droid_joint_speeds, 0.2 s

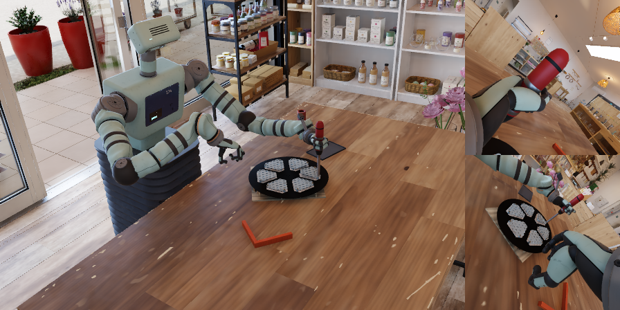R joints 67 47 -42 113 90 -89 46, 503 -59 165, 0 0 -100, 64 77 0, 18, tips 14 18 91, 14 60 92, 5 36 62. L joints 52 18 6 59 109 -51 27, 721 144 189, 17 -98 3, -99 -17 -2, 0, tips 30 -55 85, 17 -30 60, 5 -29 59. Torso joints 189. Base. Camera 1446 -1197 1007, -56 68 -48, 79 60 -7

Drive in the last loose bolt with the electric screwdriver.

[0.00, 0.00, 0.00, 0.00, 0.00, 0.00, 0.00, 0.77, 0.000, 0.000, 0.000, 0.000, 0.000, 0.000, 0.000, 0.000, 0.000, 0.00, 0.00, 0.00, 0.00, 0.00, 0.00, 0.00, 1.00, 0.000, 0.000, 0.000, 0.000, 0.000, 0.000, 0.000, 0.000, 0.000, 0.000, 0.000, 0.000, 0.00]
